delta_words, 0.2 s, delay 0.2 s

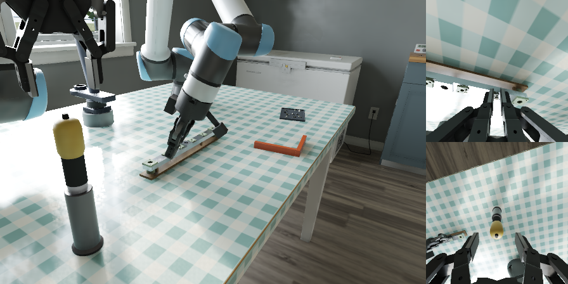R -176 66 345, 0 100 1, -75 0 -67, 63. L -87 287 635, -39 91 8, -20 1 -98, 11. Camera 342, 1 39 92, 100 -3 0

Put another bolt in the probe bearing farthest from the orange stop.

R right 0 tipaway 0 L up 18 away 1 ccw 1 close 1
